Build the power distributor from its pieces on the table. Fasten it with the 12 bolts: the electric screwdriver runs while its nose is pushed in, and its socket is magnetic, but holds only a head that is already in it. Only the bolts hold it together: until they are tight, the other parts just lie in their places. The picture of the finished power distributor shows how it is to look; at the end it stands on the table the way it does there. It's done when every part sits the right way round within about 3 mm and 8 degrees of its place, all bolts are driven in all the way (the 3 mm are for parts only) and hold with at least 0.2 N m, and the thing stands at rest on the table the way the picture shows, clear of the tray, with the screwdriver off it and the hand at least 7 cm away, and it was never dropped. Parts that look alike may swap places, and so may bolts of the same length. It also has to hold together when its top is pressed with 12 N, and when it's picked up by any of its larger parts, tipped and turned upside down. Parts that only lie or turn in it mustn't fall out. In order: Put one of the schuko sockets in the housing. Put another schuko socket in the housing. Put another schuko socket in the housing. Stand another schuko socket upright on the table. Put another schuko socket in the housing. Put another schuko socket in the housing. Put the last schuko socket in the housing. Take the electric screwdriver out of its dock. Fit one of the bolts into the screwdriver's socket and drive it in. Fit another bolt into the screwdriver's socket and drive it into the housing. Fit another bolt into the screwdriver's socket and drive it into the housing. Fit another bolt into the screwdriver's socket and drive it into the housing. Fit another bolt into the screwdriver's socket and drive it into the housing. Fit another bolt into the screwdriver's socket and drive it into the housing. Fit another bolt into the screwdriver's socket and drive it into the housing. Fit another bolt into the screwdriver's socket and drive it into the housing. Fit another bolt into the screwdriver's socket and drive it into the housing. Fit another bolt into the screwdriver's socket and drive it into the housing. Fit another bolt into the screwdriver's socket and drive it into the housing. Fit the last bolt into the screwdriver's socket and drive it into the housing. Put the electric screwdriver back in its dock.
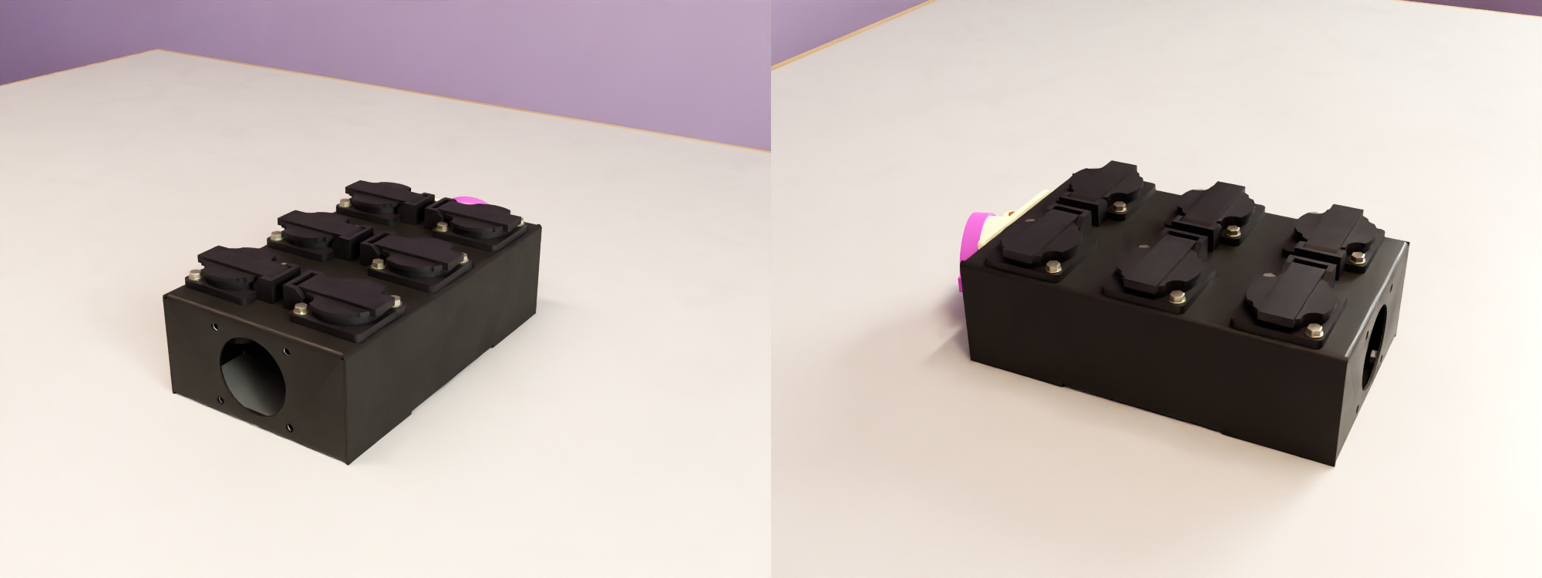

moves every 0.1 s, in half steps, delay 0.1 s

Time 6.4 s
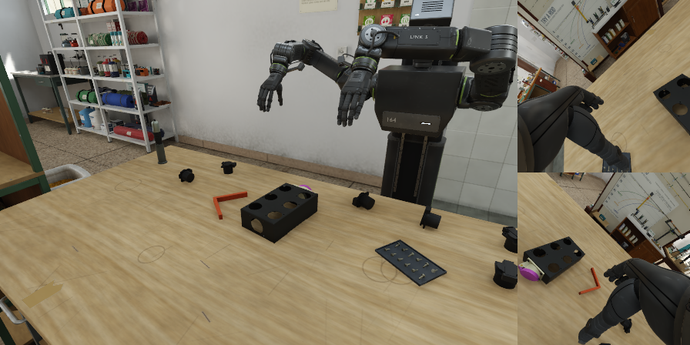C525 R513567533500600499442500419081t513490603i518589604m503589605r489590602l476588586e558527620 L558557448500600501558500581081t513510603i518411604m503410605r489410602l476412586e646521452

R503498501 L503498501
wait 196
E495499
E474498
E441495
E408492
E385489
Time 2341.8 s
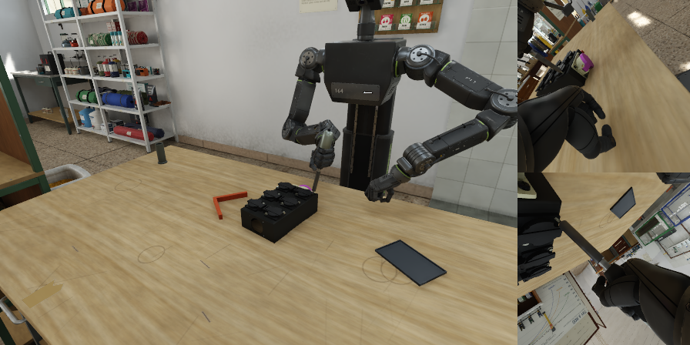C525 R535597467420501439558530424000t529554586i517531558m505526562r492523559l482523558e537606579 L595639472500600501596500473005t515473590i515448592m506463562r492466555l482467550e683565477

R477504502502498476500
R476502501502498476500
R478502501502498479500
R482502503500498483500
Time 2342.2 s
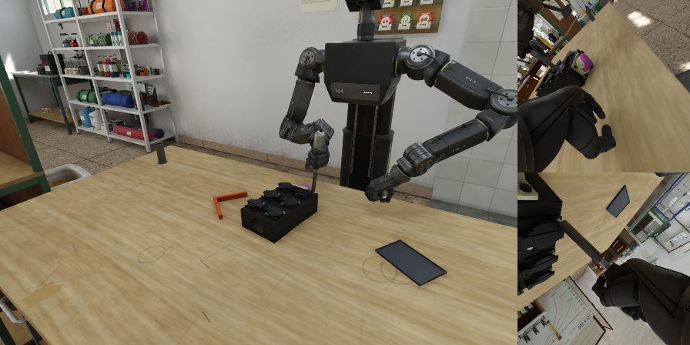C525 R532599467422510439562524425000t529554586i517531558m505526562r492523559l482523558e533605580 L595639472500600501596500473005t515473590i515448592m506463562r492466555l482467550e683565477

R488502504500498487500i500507488
R492502503
hold
R500500503m499513488
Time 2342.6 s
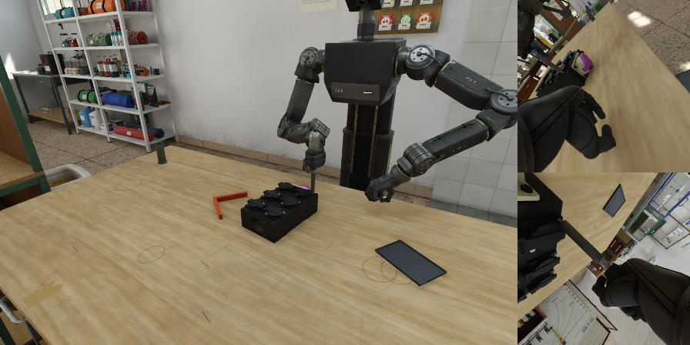C525 R530600467423514438564521426000t529554586i517531558m505526562r492523559l482523558e532605580 L595639472500600501596500473005t515473590i515448592m506463562r492466555l482467550e683565477

Rr499514486
hold
hold
hold
hold
Rm500513487
hold
hold
Rr498514486
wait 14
Ri501507488
hold
hold
hold
hold
hold
hold
hold
hold
hold
hold
hold
hold
Ri500507488
hold
hold
R500500503
R498502501
R498506501
R497508500
R496510501
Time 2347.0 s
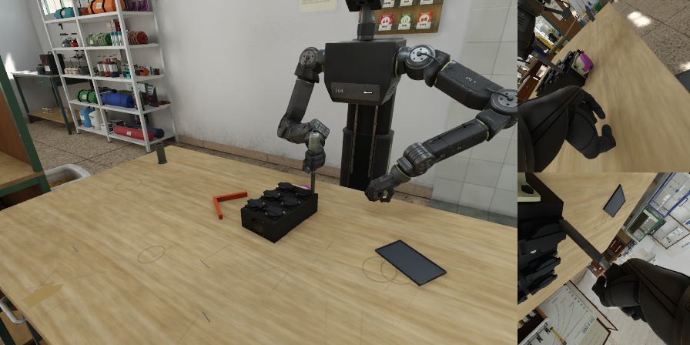C525 R530600466423515438564521426000t529554586i517530558m505526562r493523559l482523558e532604580 L595639472500600501596500473005t515473590i515448592m506463562r492466555l482467550e683565477

R496510501 L498500501
R497510502
R497508502
R497508502
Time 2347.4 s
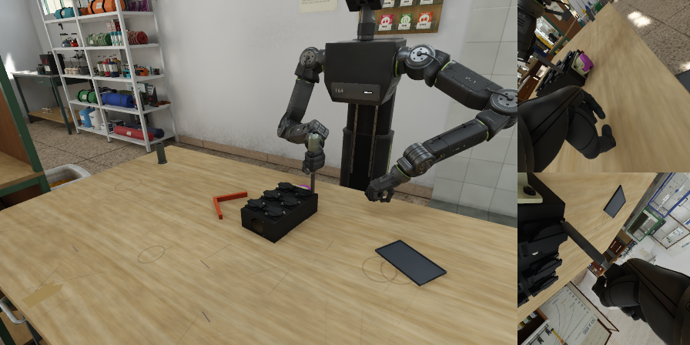C525 R530601466423515438564521426000t529554586i516530558m505526562r493523559l482523558e532604580 L595639472500600501596500473005t515473590i515448592m506463562r492466555l482467550e683565477

R497508502
hold
hold
R497508502
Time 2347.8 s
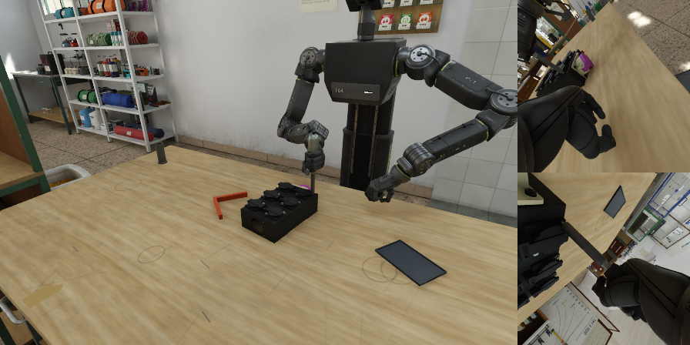C525 R530601466423516438564521426000t529554586i516530558m505526562r493523559l482523558e532604580 L595639472500600501596500473005t515473590i515448592m506463562r492466555l482467550e683565477

R500510503
Ri501507489l499511479
hold
hold
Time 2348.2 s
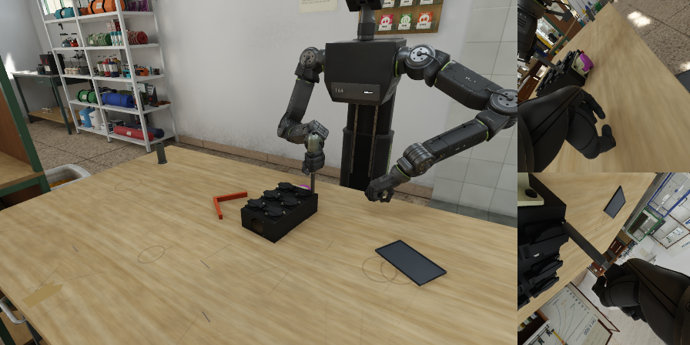C525 R530602466423516438564521426000t529554586i517530558m505526562r493523559l482523558e532604580 L595639472500600501596500473005t515473590i515448592m506463562r492466555l482467550e683565477

R498508501
R498510501
hold
hold
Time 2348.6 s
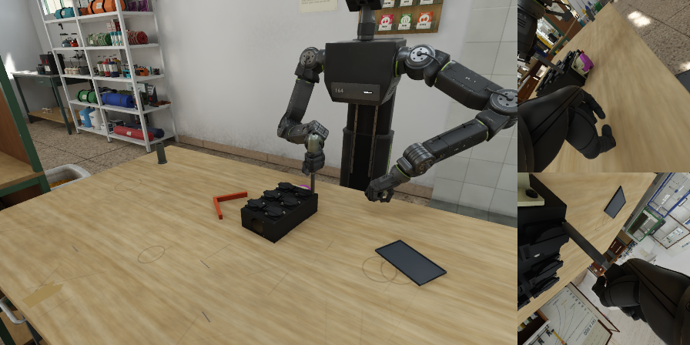C525 R530602466423516438564521426000t529554586i517530558m505526562r493523559l482523558e532604580 L595639472500600501596500473005t515473590i515448592m506463562r492466555l482467550e683565477

hold
hold
hold
hold
